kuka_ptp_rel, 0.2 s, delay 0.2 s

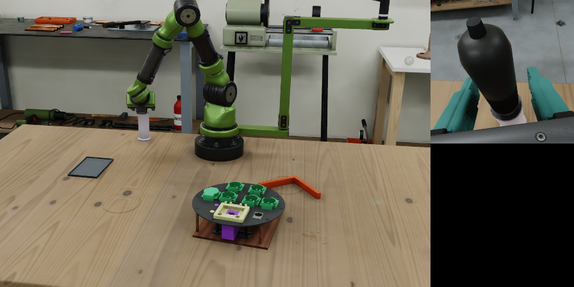R joints 29 24 -46 139 -76 60 -50, -95 -292 882, -84 -18 -50, -21 98 0, 60. Camera 1726 242 1466, -92 -14 -36, -15 99 1

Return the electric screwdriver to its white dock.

PTP_REL {A1 -3.65, A2 -2.96, A3 0.45, A4 -1.08, A5 0.97, A6 6.27, A7 -3.76}
